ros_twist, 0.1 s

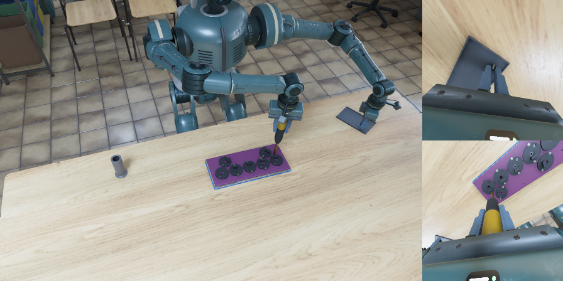R 423 132 181, -1 1 -100, -42 -91 -1, 30. L 390 579 22, 0 0 -100, 74 -67 0, 9. Base. Camera 1074 -352 1031, -61 20 -77, 31 95 1

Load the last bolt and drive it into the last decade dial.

right_twist: {linear: {x: -0.001, y: 0.000, z: -0.014}, angular: {x: 0.00, y: 0.00, z: 0.00}}
right_gripper: {position: 0.000}
left_twist: {linear: {x: 0.003, y: 0.000, z: -0.018}, angular: {x: 0.00, y: 0.00, z: 0.00}}
left_gripper: {position: 0.009}
cmd_vel: {linear: {x: 0.000, y: 0.000}, angular: {z: 0.00}}
